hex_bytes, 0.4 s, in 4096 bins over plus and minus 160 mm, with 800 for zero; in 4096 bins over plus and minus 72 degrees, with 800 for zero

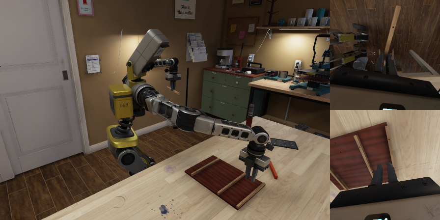R 377 596 729, -1 100 0, 62 1 -78, 15. L 65 423 1551, 0 100 -1, 92 0 40, 7. Base. Camera 679, 0 36 93, 100 0 0

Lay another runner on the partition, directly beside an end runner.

7479259897F9805800DDE800800800800800800FFF800800800
